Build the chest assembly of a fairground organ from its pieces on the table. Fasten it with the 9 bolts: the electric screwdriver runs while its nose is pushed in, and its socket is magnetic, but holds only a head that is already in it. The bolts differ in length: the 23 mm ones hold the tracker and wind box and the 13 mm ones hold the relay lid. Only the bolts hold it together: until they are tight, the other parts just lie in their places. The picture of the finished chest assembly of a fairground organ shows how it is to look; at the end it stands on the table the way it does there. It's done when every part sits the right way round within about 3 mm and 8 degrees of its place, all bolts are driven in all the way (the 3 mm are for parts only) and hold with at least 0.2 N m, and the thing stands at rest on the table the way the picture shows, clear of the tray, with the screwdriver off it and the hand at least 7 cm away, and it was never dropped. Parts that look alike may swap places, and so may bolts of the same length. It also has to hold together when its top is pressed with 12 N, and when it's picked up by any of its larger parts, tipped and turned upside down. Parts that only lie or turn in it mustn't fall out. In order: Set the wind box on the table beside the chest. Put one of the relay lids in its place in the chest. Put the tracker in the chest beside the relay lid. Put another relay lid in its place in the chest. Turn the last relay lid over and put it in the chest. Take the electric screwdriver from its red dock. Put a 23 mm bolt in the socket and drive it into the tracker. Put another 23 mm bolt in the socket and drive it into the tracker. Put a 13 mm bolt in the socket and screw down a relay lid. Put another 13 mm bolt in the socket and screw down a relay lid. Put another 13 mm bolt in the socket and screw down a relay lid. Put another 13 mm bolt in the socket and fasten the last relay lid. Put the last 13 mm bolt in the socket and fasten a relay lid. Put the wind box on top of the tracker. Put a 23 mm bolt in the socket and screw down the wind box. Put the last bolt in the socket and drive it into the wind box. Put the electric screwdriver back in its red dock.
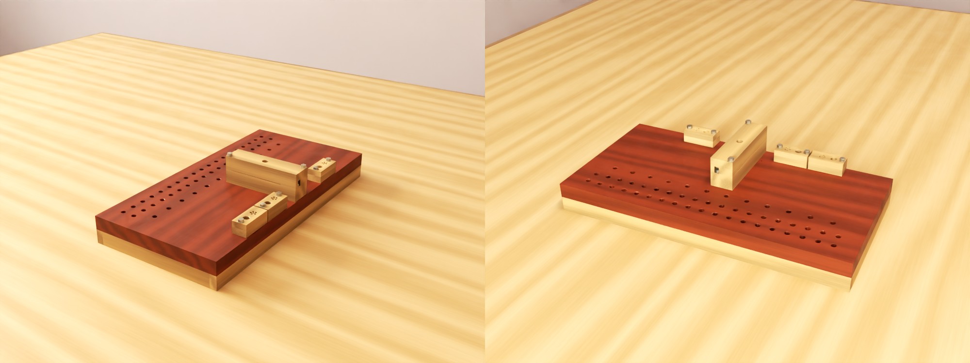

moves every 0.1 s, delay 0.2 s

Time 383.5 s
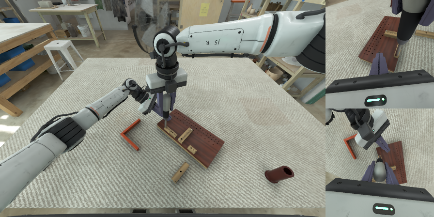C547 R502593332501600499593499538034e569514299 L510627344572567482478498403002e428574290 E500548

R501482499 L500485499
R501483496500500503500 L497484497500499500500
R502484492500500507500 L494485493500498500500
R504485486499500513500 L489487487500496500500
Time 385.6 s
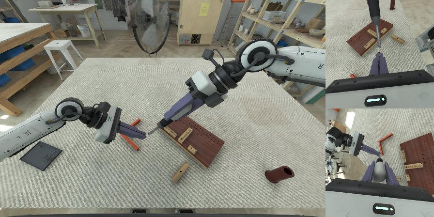C548 R505579310437577494572561534034e615527278 L482610308571570506511498401002e376569254 E500548

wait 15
R499500501
R497501502
R495503503
R494504503
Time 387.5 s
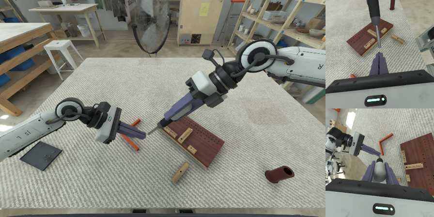C548 R505579310436577494571562534034e615527278 L482610308571570506511498401002e376569254 E500548

R495503501 L500499500
R496503500
R498502500
R499501500
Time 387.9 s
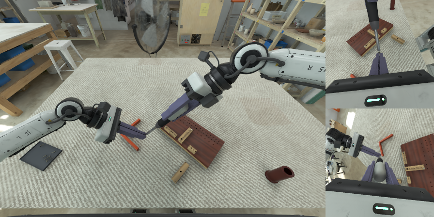C548 R503580311436577494571562534034e613528280 L482610308571570506511498401002e376569254 E500548

hold
R499500500
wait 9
R499500499
R498501499
R497503499
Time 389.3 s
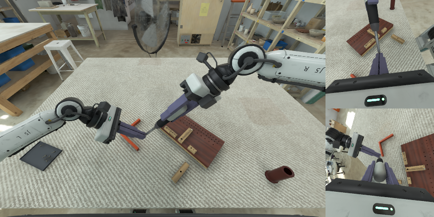C548 R502581311437577494571561534034e613528281 L481610308571571506511498401002e376569254 E500548

R496504499
R495504499
R495504499 L502498500501500499500
R496504499
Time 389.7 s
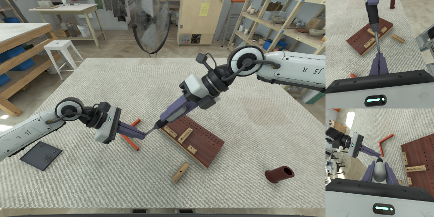C548 R502582311437577494571561534034e612528281 L481610308570571506511498401002e376569254 E500548

hold
R499501499
R500499499 L503496500
R501498499
